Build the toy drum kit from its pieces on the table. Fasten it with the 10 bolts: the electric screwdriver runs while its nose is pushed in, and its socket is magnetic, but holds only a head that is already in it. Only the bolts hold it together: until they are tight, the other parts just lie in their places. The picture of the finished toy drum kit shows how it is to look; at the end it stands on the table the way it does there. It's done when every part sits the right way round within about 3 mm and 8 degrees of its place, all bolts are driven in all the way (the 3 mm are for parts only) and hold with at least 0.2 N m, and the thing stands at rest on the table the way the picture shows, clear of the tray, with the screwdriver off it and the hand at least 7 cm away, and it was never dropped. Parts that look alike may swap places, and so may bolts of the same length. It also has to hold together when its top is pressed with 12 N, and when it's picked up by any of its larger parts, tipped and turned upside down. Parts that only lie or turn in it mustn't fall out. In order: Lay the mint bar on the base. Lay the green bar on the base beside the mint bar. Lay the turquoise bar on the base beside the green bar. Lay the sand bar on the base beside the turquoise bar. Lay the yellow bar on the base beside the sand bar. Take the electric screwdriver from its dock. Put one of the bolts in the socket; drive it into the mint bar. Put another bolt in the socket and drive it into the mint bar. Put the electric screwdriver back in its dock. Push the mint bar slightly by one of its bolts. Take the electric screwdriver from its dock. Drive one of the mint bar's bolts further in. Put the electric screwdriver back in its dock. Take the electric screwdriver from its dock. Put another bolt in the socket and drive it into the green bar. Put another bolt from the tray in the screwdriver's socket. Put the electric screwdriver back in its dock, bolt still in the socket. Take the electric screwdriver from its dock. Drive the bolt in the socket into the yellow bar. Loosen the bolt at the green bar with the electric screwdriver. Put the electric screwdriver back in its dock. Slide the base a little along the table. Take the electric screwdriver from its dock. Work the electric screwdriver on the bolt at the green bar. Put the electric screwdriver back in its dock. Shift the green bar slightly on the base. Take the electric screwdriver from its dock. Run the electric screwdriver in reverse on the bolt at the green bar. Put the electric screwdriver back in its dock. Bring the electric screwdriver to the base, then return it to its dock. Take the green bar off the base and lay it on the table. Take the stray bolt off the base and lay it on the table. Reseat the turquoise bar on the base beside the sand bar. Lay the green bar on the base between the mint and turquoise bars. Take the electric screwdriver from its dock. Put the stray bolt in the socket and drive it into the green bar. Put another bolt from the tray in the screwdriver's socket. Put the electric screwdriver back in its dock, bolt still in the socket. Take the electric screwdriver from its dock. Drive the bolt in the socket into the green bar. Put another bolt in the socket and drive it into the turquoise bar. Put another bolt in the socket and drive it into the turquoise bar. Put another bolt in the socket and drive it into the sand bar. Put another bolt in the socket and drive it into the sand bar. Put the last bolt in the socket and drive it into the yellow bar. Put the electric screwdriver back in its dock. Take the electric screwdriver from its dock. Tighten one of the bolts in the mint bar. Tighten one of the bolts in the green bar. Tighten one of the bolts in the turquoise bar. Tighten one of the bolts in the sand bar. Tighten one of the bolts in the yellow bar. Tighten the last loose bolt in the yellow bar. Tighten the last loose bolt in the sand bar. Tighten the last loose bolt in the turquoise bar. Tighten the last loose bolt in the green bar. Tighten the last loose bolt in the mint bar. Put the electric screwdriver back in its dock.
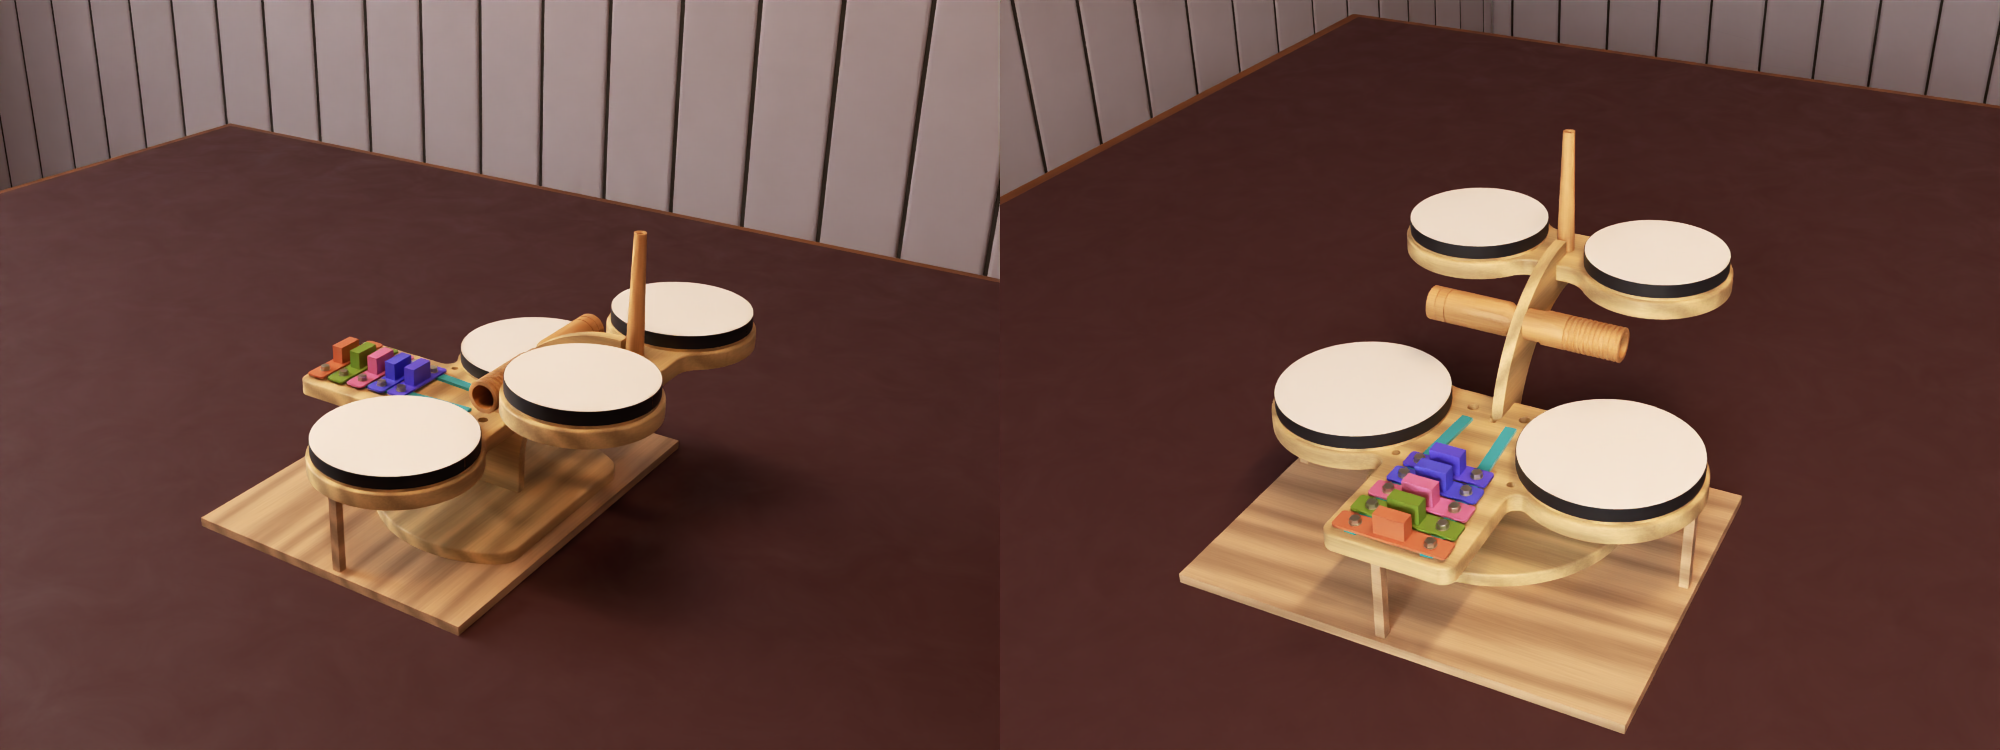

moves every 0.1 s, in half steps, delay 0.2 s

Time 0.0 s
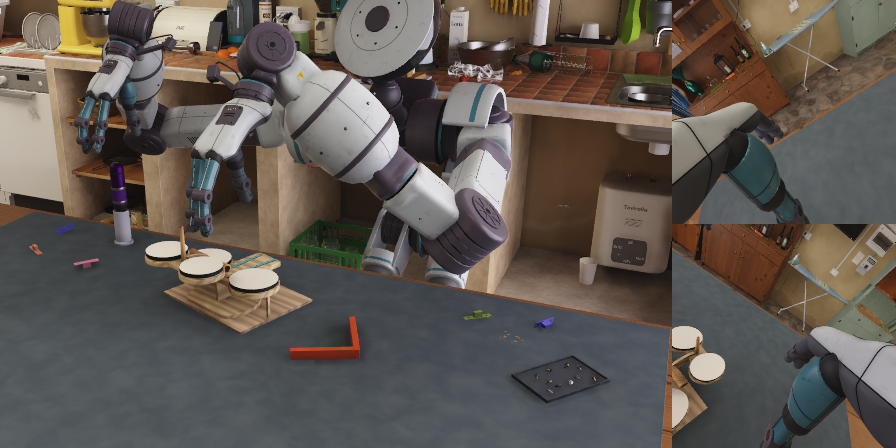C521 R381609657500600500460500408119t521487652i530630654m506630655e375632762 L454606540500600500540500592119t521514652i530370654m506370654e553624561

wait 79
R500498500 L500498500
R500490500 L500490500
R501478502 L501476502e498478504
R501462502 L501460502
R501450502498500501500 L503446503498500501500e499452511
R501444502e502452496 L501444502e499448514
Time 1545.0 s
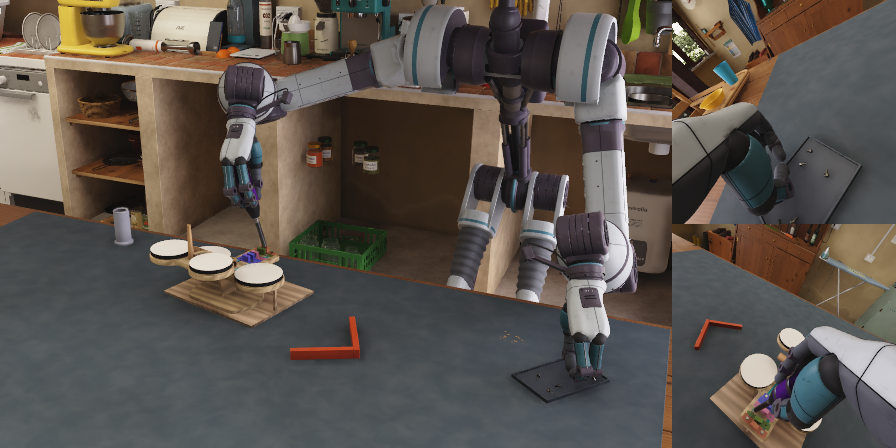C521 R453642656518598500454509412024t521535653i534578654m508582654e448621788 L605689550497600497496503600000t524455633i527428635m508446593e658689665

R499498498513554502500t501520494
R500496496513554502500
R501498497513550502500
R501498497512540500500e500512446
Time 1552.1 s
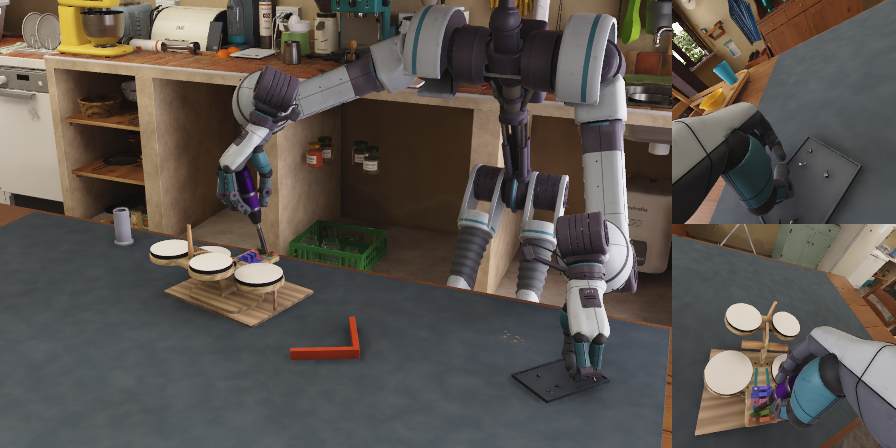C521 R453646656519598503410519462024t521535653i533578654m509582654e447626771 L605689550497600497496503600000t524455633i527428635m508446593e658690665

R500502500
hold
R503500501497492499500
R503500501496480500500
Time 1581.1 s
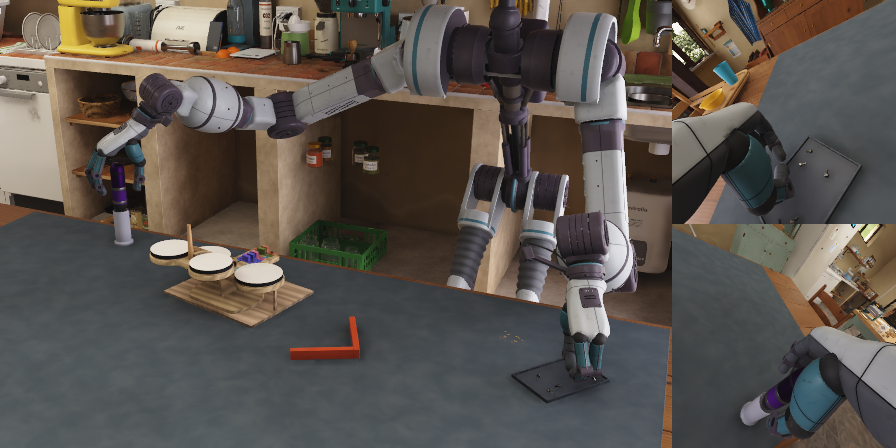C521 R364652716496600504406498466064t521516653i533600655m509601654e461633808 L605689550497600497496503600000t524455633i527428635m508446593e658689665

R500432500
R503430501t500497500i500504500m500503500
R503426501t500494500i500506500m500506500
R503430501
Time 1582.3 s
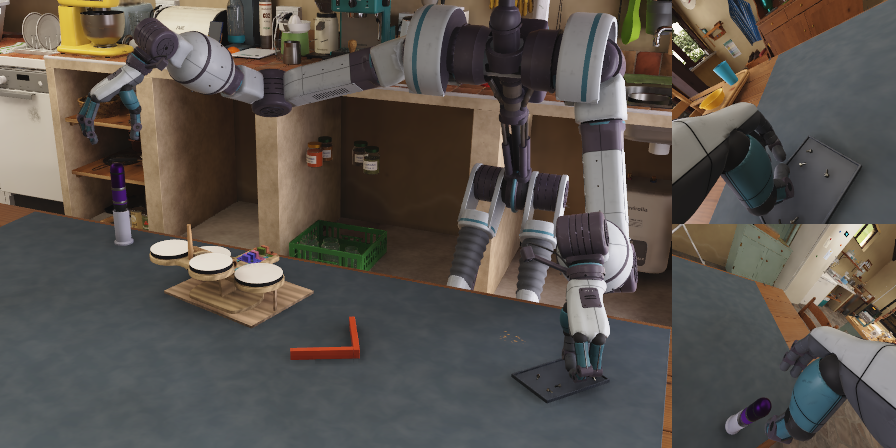C521 R364624716496600504406498466076t521510653i534606655m509606654e453618806 L605689550497600497496503600000t524455633i527428635m508446593e658689665

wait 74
Rt500498500i499503500m500497499
Rt500492501i496510501m499476490
Rt500484500i493516500m498456469
Rt500480499i490518498m499457450
Rt500485498i492512497m503475457
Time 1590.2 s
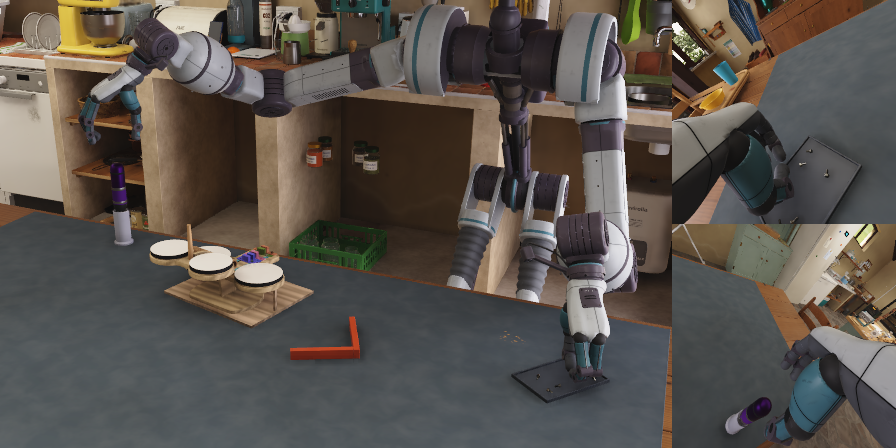C521 R364624716496600504406498466076t521501654i529617656m505579641e453618806 L605689550497600497496503600000t524455633i527428635m508446593e658689665

hold
Rm500497491
Rm500500494
hold
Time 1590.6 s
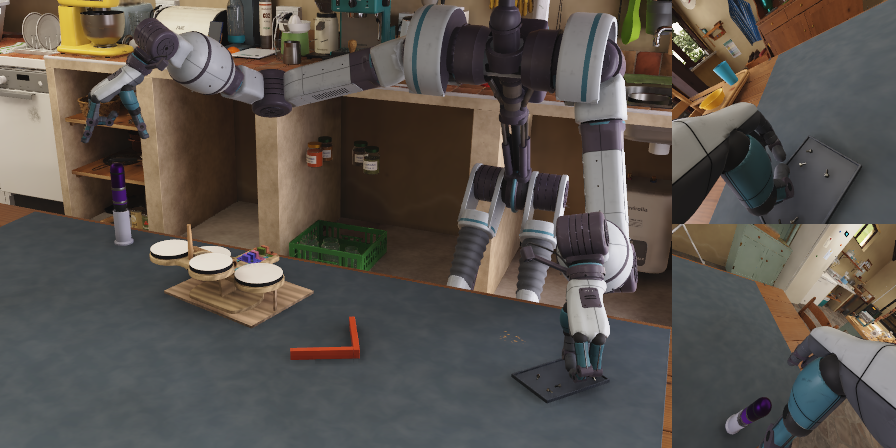C521 R364624716496600504406498466083t521486652i522625654m508554598e453618806 L605689550497600497496503600000t524455633i527428635m508446593e658689665

Rm500501497
hold
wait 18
Re499490506
Re498476515
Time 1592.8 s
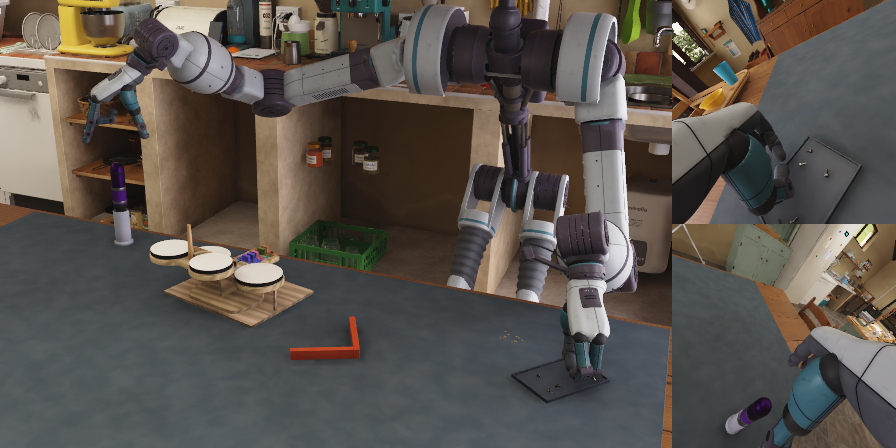C521 R364624716496600504406498466083t521486652i522625654m508555593e453618806 L605689550497600497496503600000t524455633i527428635m508446593e658689665

Re498464523
Re498462523
Re498462520
Re500464519
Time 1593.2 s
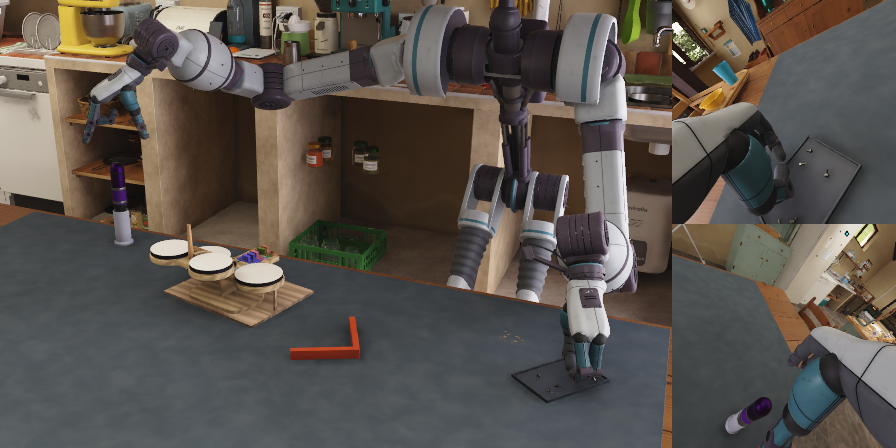C521 R364624716496600504406498466083t521486652i522625654m508555593e453612810 L605689550497600497496503600000t524455633i527428635m508446593e658690665

Re501466516
Re500468514
Re500470514
Re500472512
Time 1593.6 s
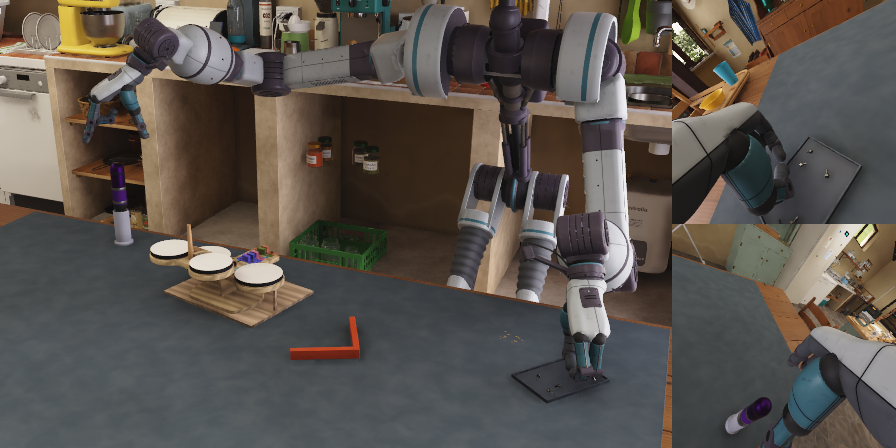C521 R364624716496600504406498466083t521486652i522625654m508555593e452604814 L605688550497600497496503600000t524455633i527428635m508446593e658689665

Re499474510
Re501476509
Re500480507
Re500476507
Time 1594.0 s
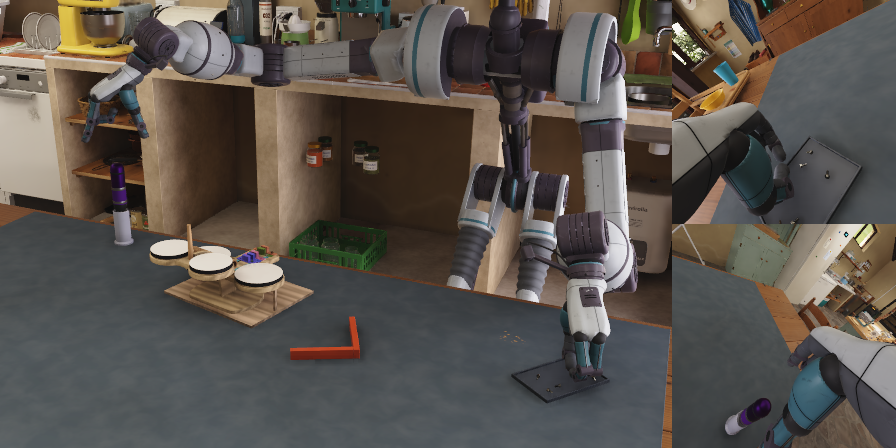C521 R364625716497600504406498466083t521486652i522625654m508555593e452599816 L605689551497600497496502600000t524455633i527428635m508446593e658690665

R501504502e500482507
Re500480504
hold
Re500482504
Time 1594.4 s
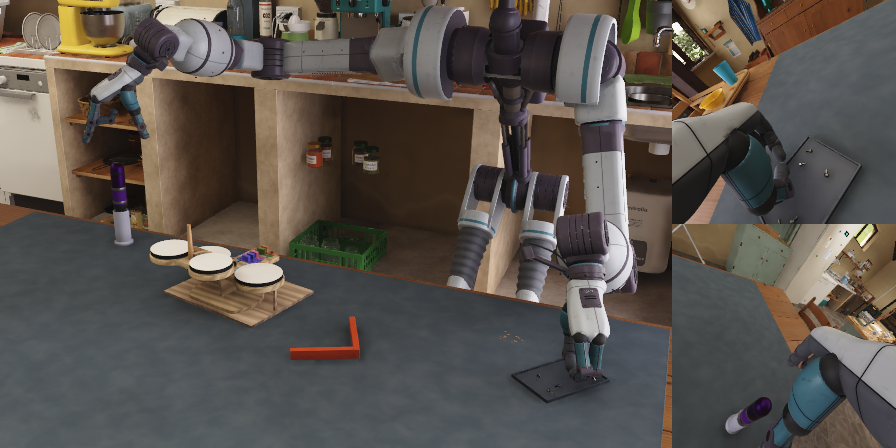C521 R364624716497600504406498466083t521486652i522624654m508555593e452594817 L605689550497600497496503600000t524455633i527428635m508446593e658690665

hold
Re500482504
hold
Re499482503
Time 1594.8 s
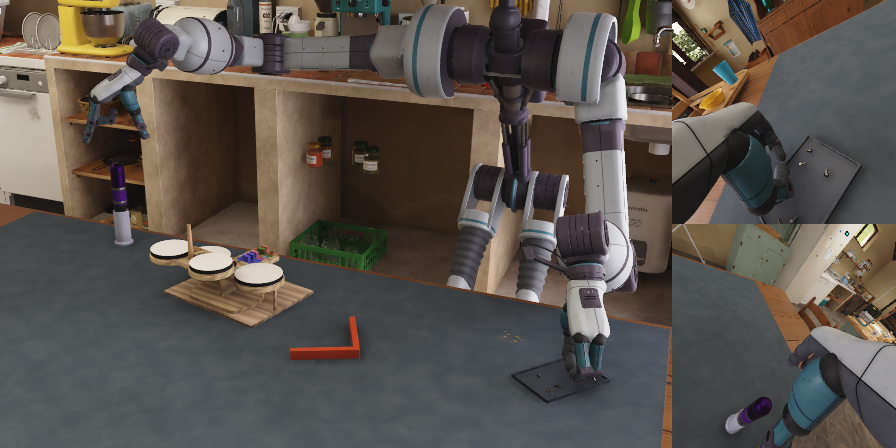C521 R364624716496600504406498466083t521486652i522625654m508555593e453591818 L605689550497600497496503600000t524455633i527428635m508446593e658689665

hold
Re499484503
hold
Re499486503
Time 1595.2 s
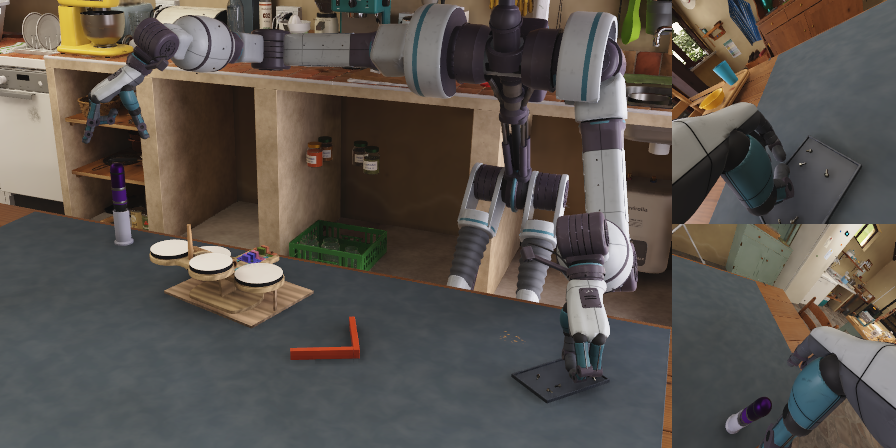C521 R364624716496600504406498466083t521486652i522624654m508555593e453588819 L605688550497600497496503600000t524455633i527428635m508446593e658689665

hold
Re501486502
Le499504498
Re499484503
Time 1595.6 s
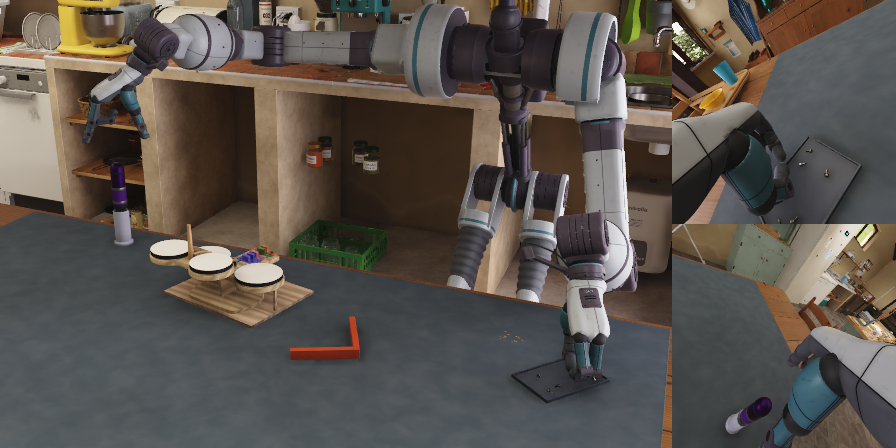C521 R364623716496600504406498466083t521486652i522624654m508555593e453586819 L605688550497600497496503600000t524455633i527428635m508446593e658688665

Le498510497
Re499476503
Le501510497
Re501478502
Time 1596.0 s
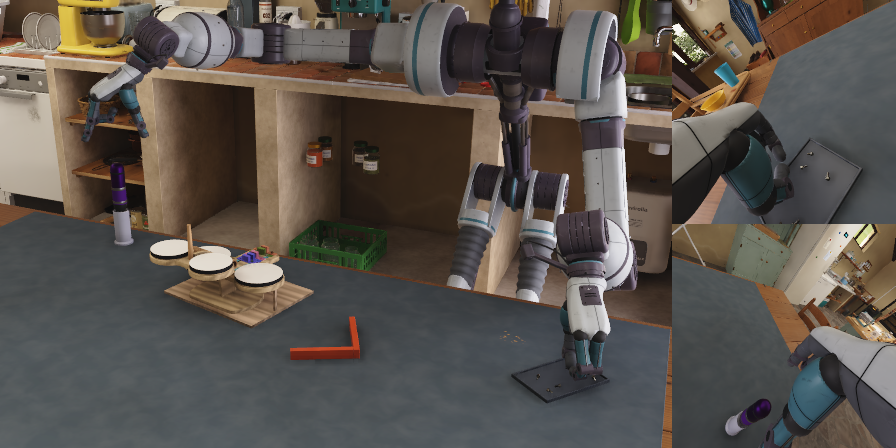C521 R364625716497600504406498466083t521486652i522624654m508555593e453585819 L605689551497600498496502600000t524455633i527428635m508446593e658689666

Le499512498
Re501476502
Le499514498
Re501474502
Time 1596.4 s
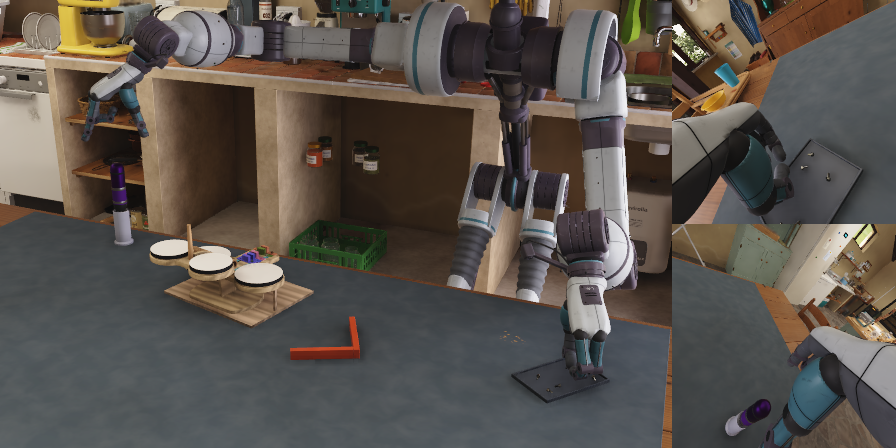C521 R364625716497600504406498466083t521486652i522624654m508555593e453583820 L605690551497600498496502600000t524455633i527428635m508446593e658689666

Le501514497
Re501476502
Le499514498
Re501482502
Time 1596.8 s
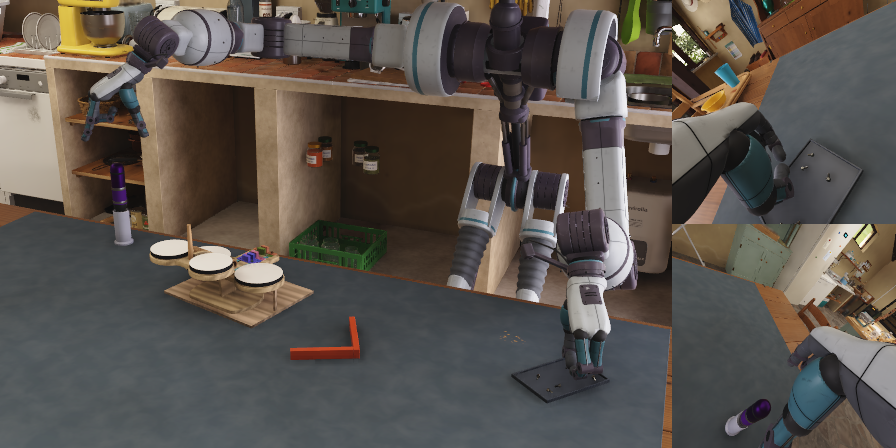C521 R364625716497600504406498466083t521486652i522624654m508555593e453581820 L605689551497600498496502600000t524455633i527428635m508446593e658689666

Le501514497
Re500486500
Le499514498
R499494498e500488500
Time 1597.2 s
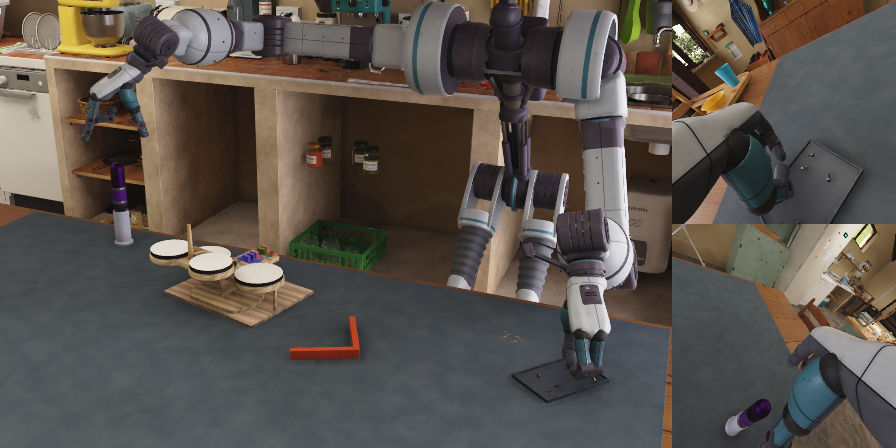C521 R364624716496600504406498466083t521486652i522624654m508555593e453580820 L605688550497600497496503600000t524455633i527428635m508446593e658689666

Le499514498
hold
Le528506488
Le557480474
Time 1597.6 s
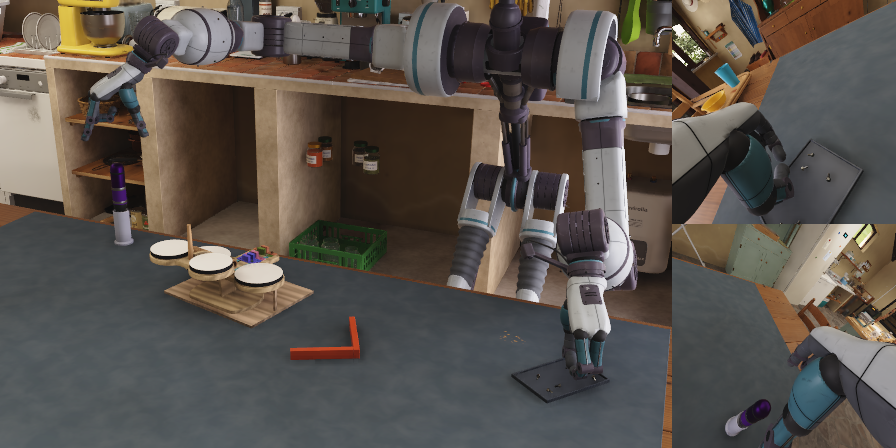C521 R364624716496600504406498466083t521486652i522624654m508555593e453581820 L605689551497600497496503600000t524455633i527428635m508446593e658690665

Le574474468
Le573472466
Le572468465
Le569464464
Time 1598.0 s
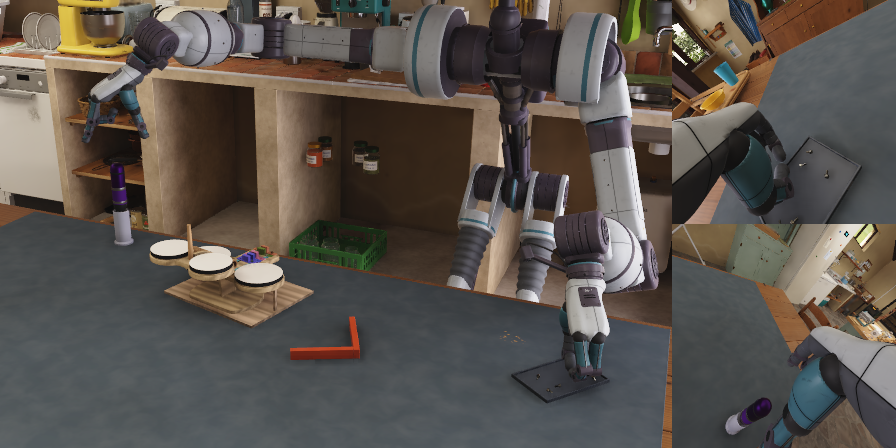C521 R364624716496600504406498466083t521486652i522624654m508555593e453581820 L605688550497600497496503600000t524455633i527428635m508446593e671685659

L500500500e565462464
Le562460464
Le561456465
Le558452464
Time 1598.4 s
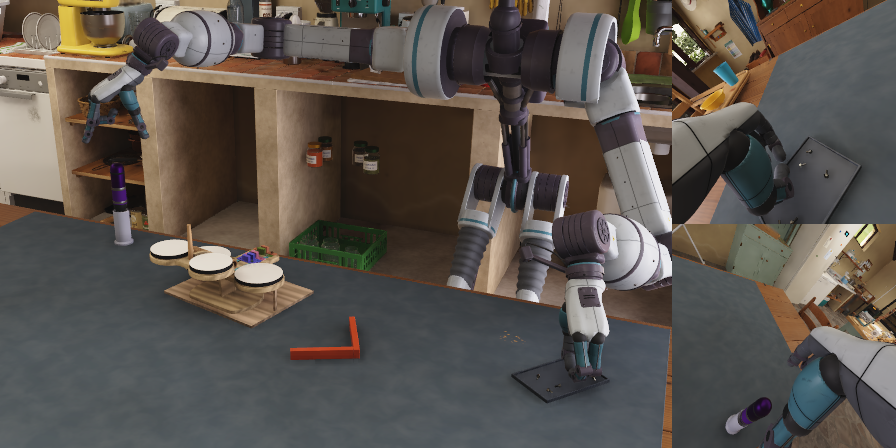C521 R364624716496600504406498466083t521486652i522624654m508555593e453581820 L604688550497600497496503600000t524455633i527428635m508446593e685677651

Le553450465
Le551450464
Le546446464
Le539452471
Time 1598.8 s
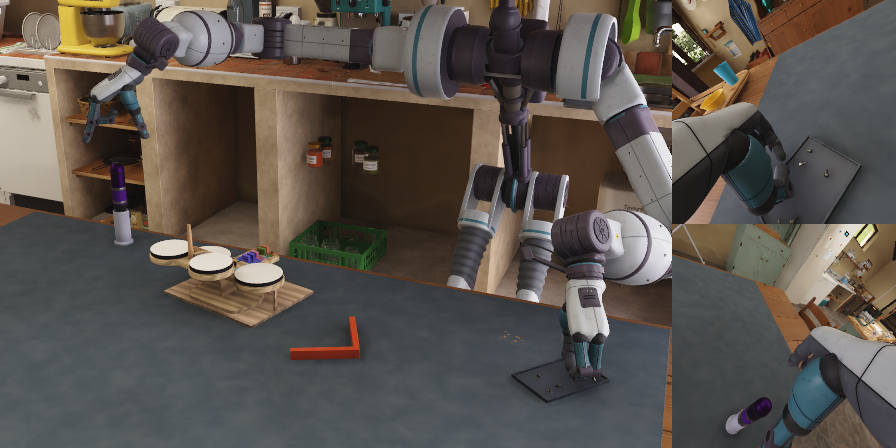C521 R364624716496600504406498466083t521486652i522624654m508555593e453581820 L605688550497600497496503600000t524455633i527428635m508446593e696667644

L502500499
hold
hold
hold
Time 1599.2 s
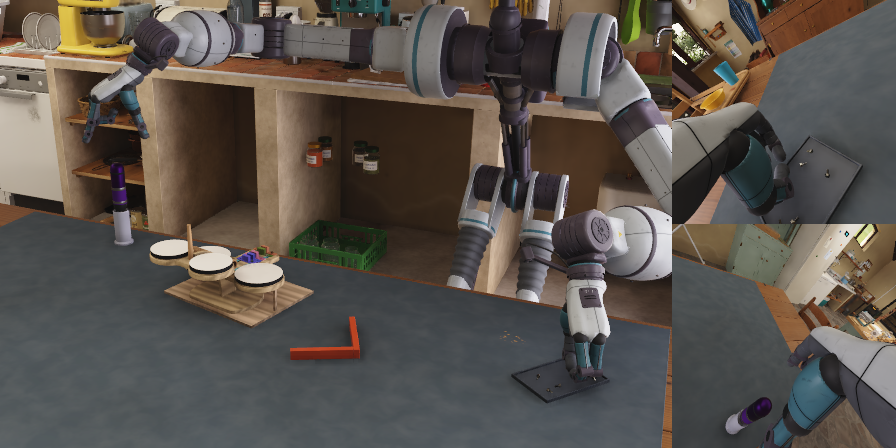C521 R364624716496600504406498466083t521486652i522624654m508555593e453581820 L605689550497600497496503600000t524455633i527428635m508446593e701661640

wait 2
R502500499t501501500i500498500 L500498500
R508500495500496500500t501504501i500495500 L500488500
R519500486500488500500t500507501i500493500 L498476501
R535502473500476500500t500509501i500494499e504512507 L494460506500502500500
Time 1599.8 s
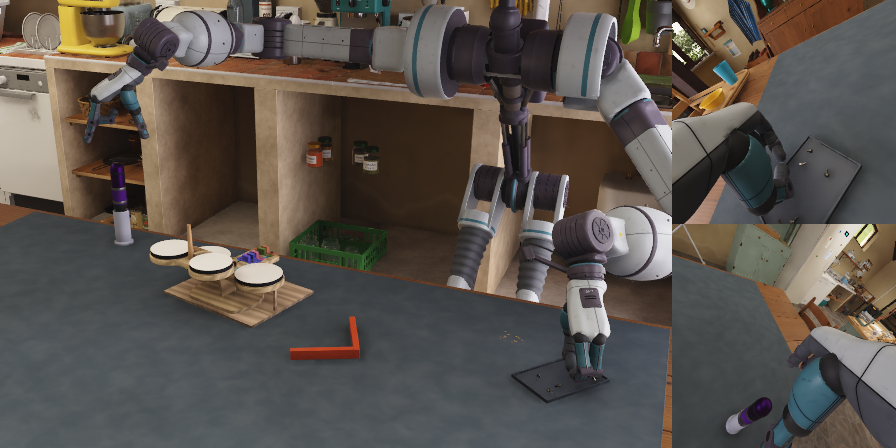C521 R365624715496600504407498464076t522489652i522617656m508555593e453581820 L605687550497600497496503600000t524455633i527428635m508446593e701661640

R551504464499468498500t500511500 L490450514498506501500e502484485
R568506453499458498500t500511500i500495499e505522508 L471444525497512499500
R581502445499450498500t500511500i500493499 L453438534496520500500e491482485
R583508444499446498500t500510500i500491495e502520503 L439464550496526500500
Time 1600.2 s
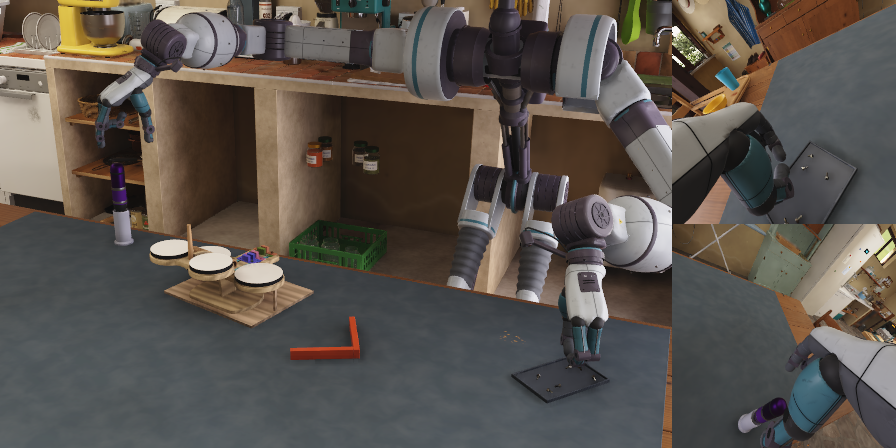C521 R374624708495600503416498445061t522501653i522611655m508555593e454583822 L602677553496600495500505600000t524455633i527428635m508446593e700659636

R578498444496448498500t500509497i500490490 L434460548490530504500e492488498
R579512446500448496500t501510491i502491486e496512493 L430490565495534503500
R579498441498446497500t502511484i503491486 L426470560492534505500e490492504
R581512445500446496500t502509484i502491491e490506480 L425498568495536503500
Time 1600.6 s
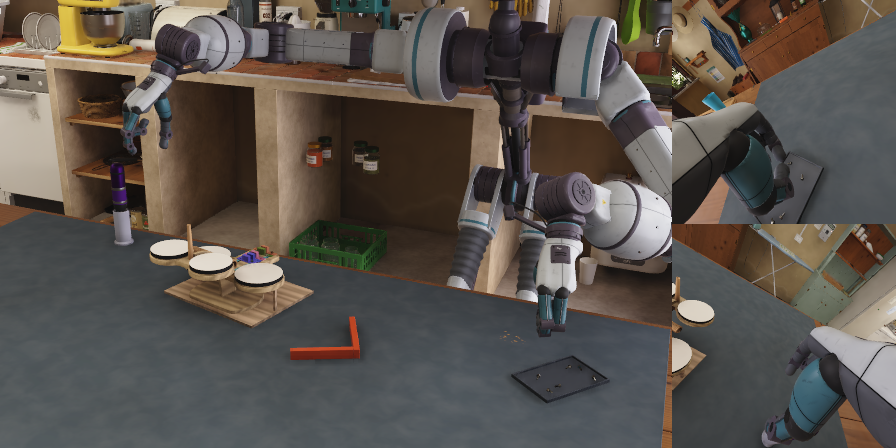C521 R393626695495600501446498416038t523517647i523595642m508555593e454583822 L586670565493599491524510597000t524455633i527428635m508446593e698658635

R576498444498448497500t501507489i501491496 L419486560492536505500e483500503
R577514443501448494500t500507495i501491499e482502467 L421506566496538505500
R578504435498446497500t500509499 L423486557493536507500e482502502
R579516437501446497500t500508500 L424504566495536508500
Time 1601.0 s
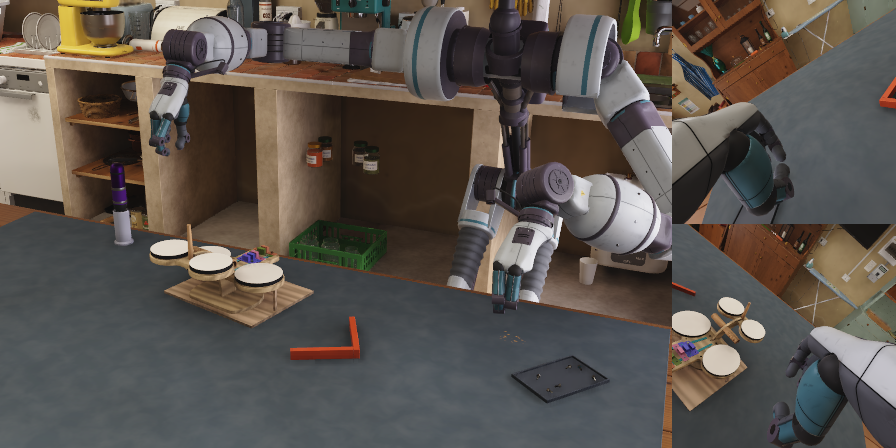C521 R407626685496600499477499403023t524526634i525585635m508555593e451582817 L572667576489599488545516588000t524455633i527428635m508446593e694660635

R575504439501448497500t500504500 L421492563494536509500
R577508443502448496500t501498499i501495499m500500499 L426504567495536508500
R581502440500446496500t501503497i502490496m500499496 L426500563496534509500
R577510445500448496500t501509496i502487494 L426502560496534509500e476506496
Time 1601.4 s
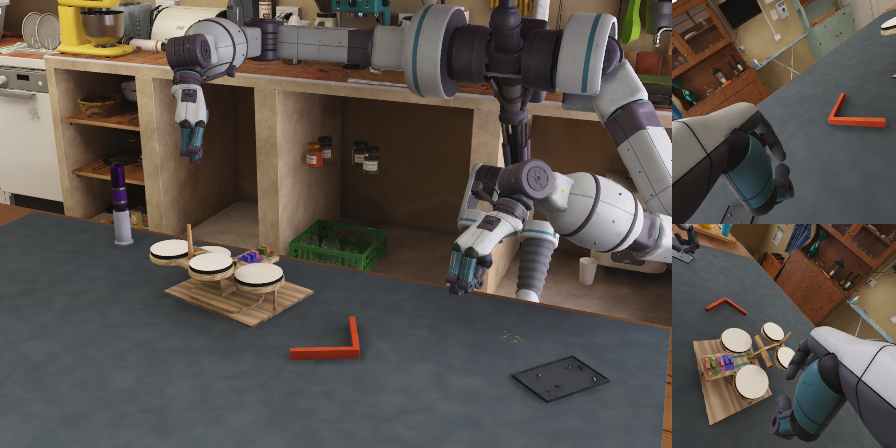C521 R424628672497600499515500401015t524532633i526581635m508555593e447580807 L556667590481597487565522573000t524455633i527428635m508446593e689662635

R568524451501452497500t500508497i501493497m500500496 L425504561496536509500
R555548456501456497500t499499502i498509504m500500503 L425506561496536509500
R548566460501458497500m500500503e483488435 L424510559499536510500
R539580469501460497500 L423512557499536510500e465506493
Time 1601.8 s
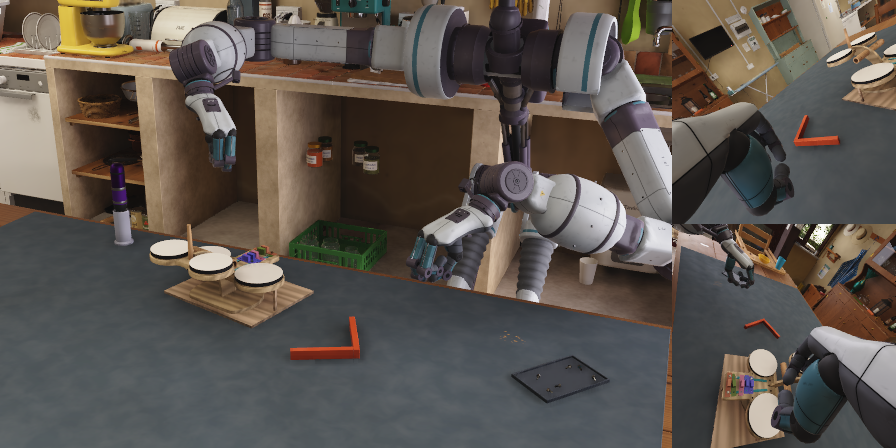C521 R438633662499600499548500412004t525539630i527573632m508554589e442578794 L540667603473596490579528554000t524455633i527428635m508446593e682664634

R532586475500464500500m500501502e487492442 L420512557497536511500
R530596484502464499500e488488439 L420522561499538510500e456512490
R530582479500464500500 L419512562500538512500
R527586483502466499500 L424524564502536511500
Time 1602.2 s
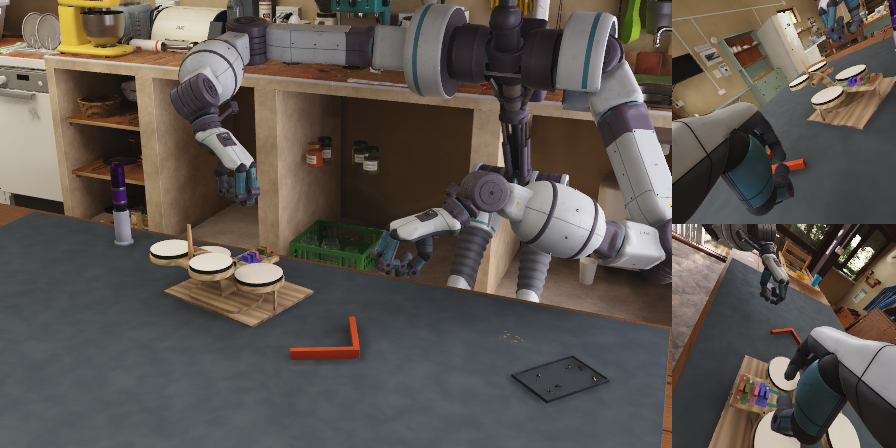C521 R446651656500600499570500429012t524535633i526581635m508554593e440576781 L523669615465594496589534531000t524455633i527428635m508446593e674664632

R522568482500472500500e494496438 L422512556500534512500
R514554489500480500500 L421514559502536511500
R512534493500486500500 L419514560502536511500
R506520499 L427516557504534510500
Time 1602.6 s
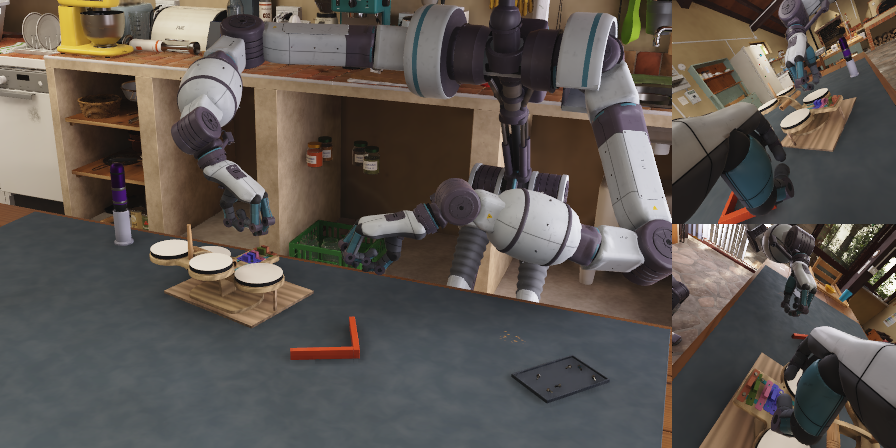C521 R451667653500600500584500446012t524535633i526582635m508555593e438575769 L505673630459591507591541505000t524455633i527428635m508446593e662663630

L438514548503528508500
L457512536501520506500
L473508524503514505500
L486504511
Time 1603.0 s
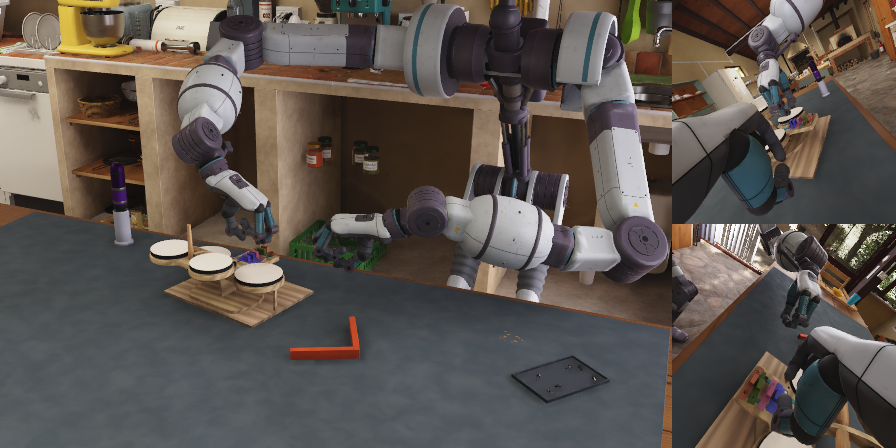C521 R451669653500600500585500448012t524535633i526582635m508555593e438576767 L493675639457589515589545489000t524455633i527428635m508446593e651661627

L495502503501502502500
hold
hold
hold
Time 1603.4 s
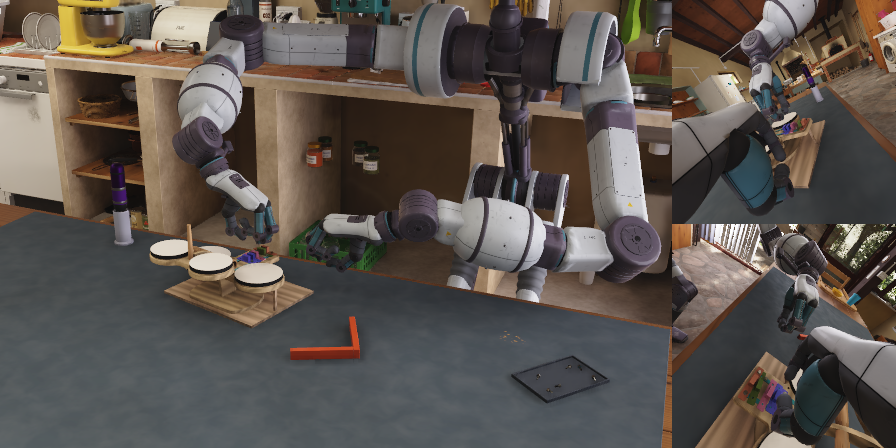C521 R451668653500600500585500448012t524535633i526582635m508555593e438576767 L492676640456588517588546488000t524455633i527428635m508446593e649661627

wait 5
Li500500501
Lt500497496i500503505
Lt502492485i499505514
Lt504491476i499510516
Lt504495477i499508511
Lt503498482i500508503
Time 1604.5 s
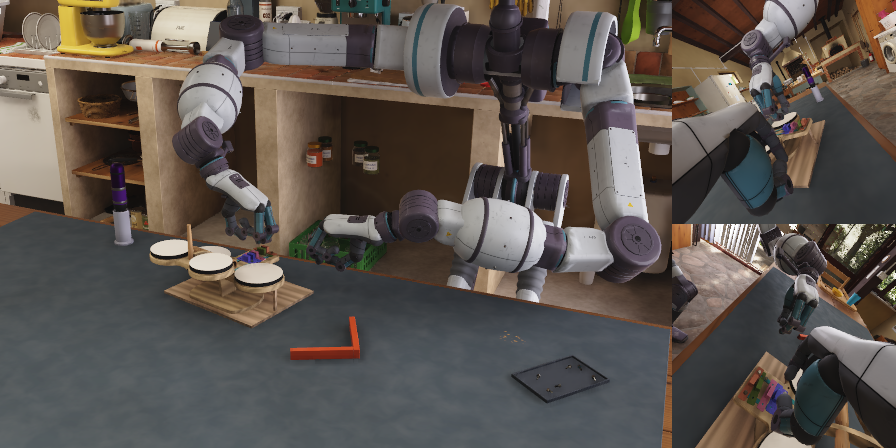C521 R451668653500600500585500448012t524535633i526582635m508555593e438576767 L492676640456588517588546488000t527447619i526432651m508446593e649661628

hold
Lt501499495
hold
hold
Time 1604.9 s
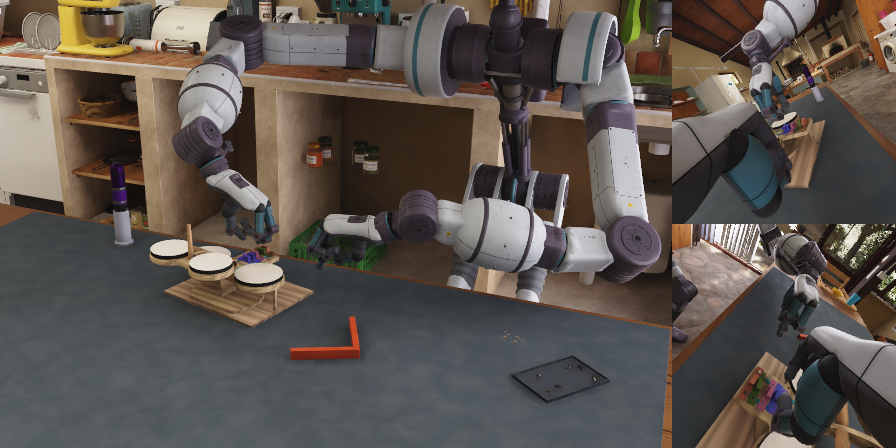C521 R451668653500600500585500448012t524535633i526582635m508555593e438576767 L492676640456588517588546488000t529446602i526440654m508446593e649661628

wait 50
L494506501
L486514504
L474524507
L463530509
L459534509
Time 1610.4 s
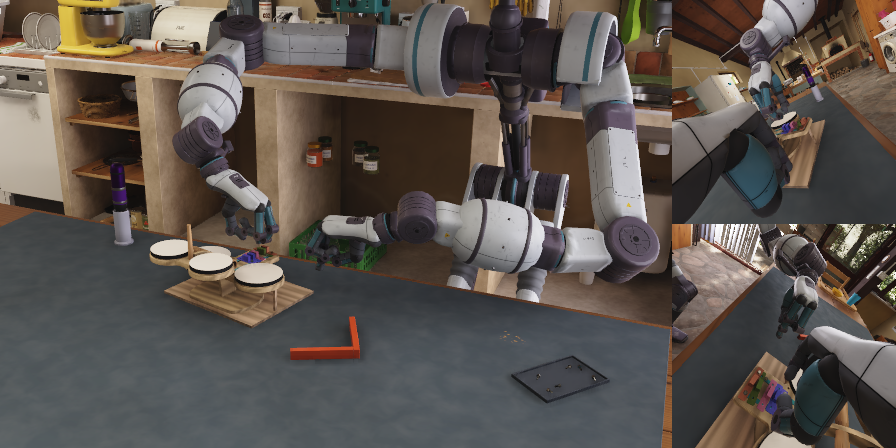C521 R451668653500600500585500448012t524535633i526582635m508555593e438576767 L490678641456588517588546488000t529446601i526440654m508446593e647662629

R500500500 L464532506
L474528504
L486528500
L494526501
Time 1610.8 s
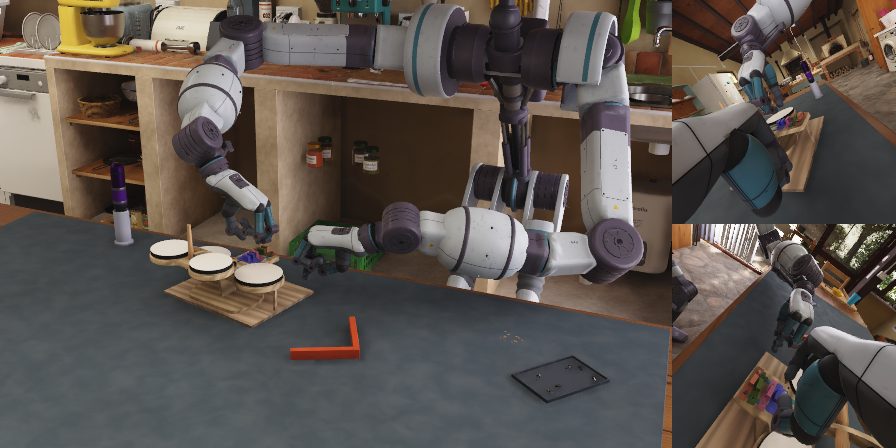C521 R451668653500600500585500448012t524535633i526582635m508555593e438576767 L482684642456588517588546488000t529446601i526440654m508446593e640664631

L497524499
L500516500
L500510500
hold
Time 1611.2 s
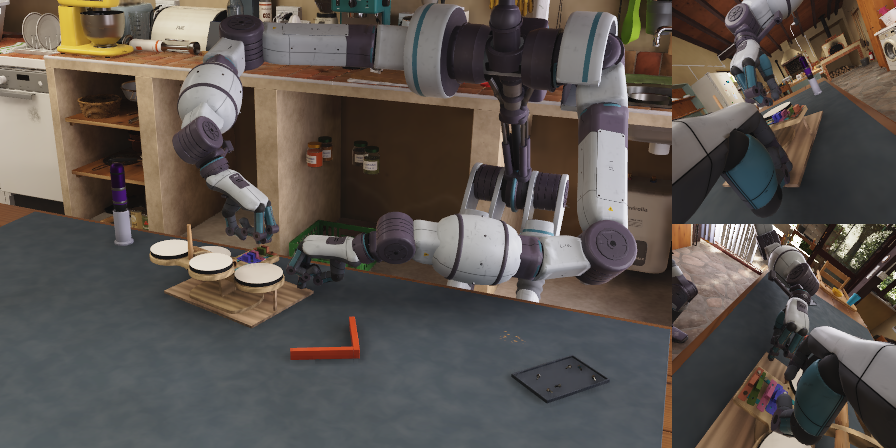C521 R451668653500600500585500448012t524535633i526582635m508555593e438576767 L481690642456588517588546488000t529446601i526440654m508446593e639666633

hold
hold
Lt500500499
hold
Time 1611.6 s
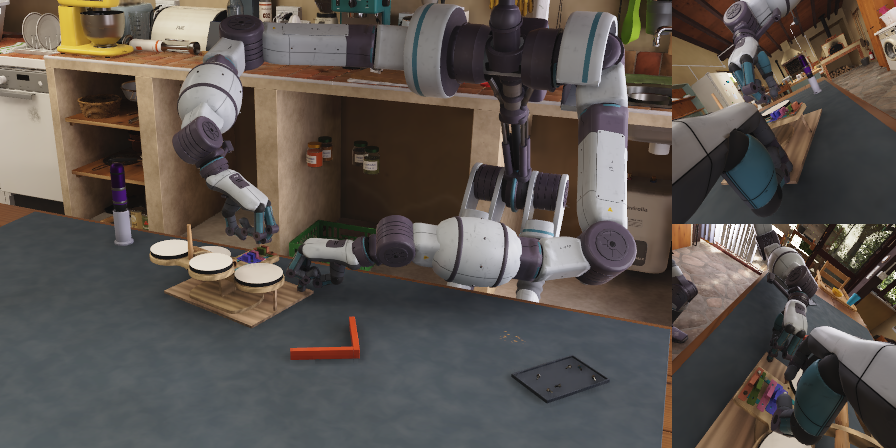C521 R451668653500600500585500448013t524535633i526582636m508555593e438576767 L481690642456588517588546488000t530445600i526441653m508446593e639666633

hold
hold
hold
L499504498
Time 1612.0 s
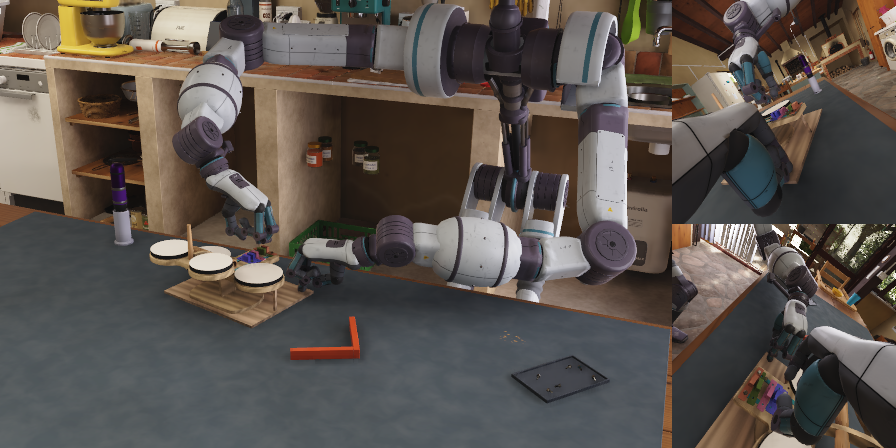C521 R451668653500600500585500448013t524535633i526582636m508555593e438576767 L481690642456588517588546488000t530445600i526441653m508446593e639666633

hold
L500504500
hold
hold
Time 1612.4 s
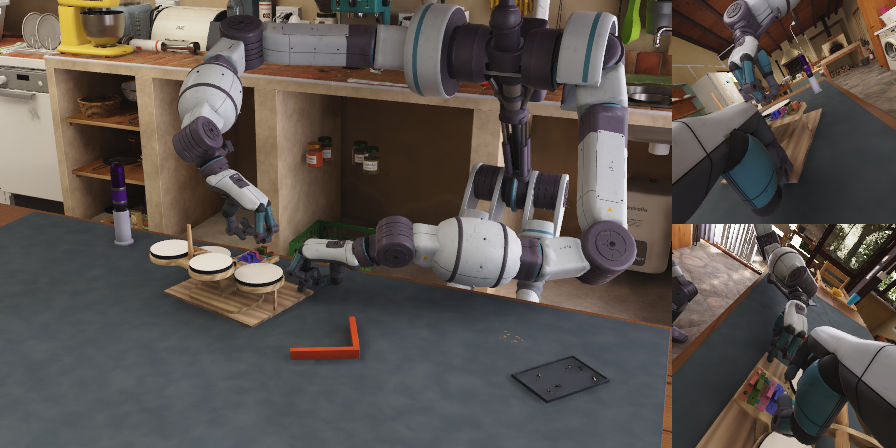C521 R451668653500600500585500448013t524535633i526582636m508555593e438576767 L481691642456588517588546488000t529446600i526441653m508446593e639666633

hold
hold
hold
hold
